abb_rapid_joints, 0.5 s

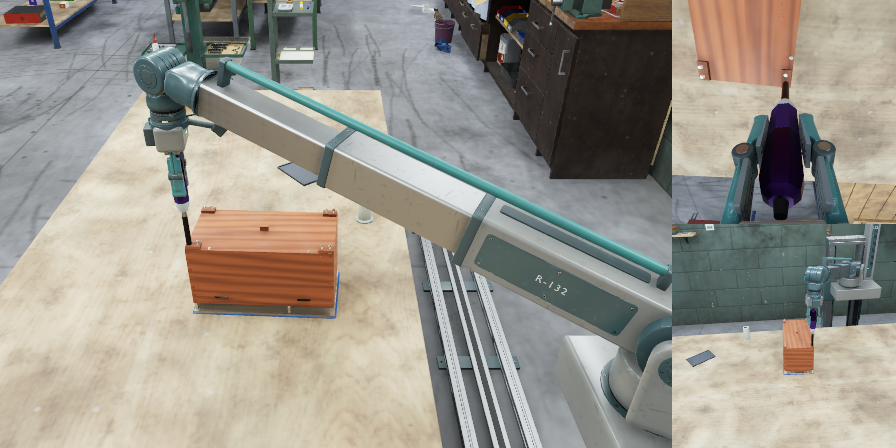R joints 29 104 227 227 -1 -104 -33, 822 -436 322, 0 -2 -100, -7 100 -2, 28. Torso joints 605. Base. Camera 537 598 899, -2 -84 -55, -100 2 0
MoveAbsJ [29.3,103.6,227.0,227.0,-0.7,-103.8,-33.2], vmax, fine, tool0;
g_MoveTo 28.1;
Set_torso [604.8];
Set_base [0.0,0.0,0.0];

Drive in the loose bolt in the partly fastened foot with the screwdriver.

MoveAbsJ [29.7,104.5,222.6,222.6,-0.8,-104.9,-33.7], vmax, fine, tool0;
g_MoveTo 0.0;
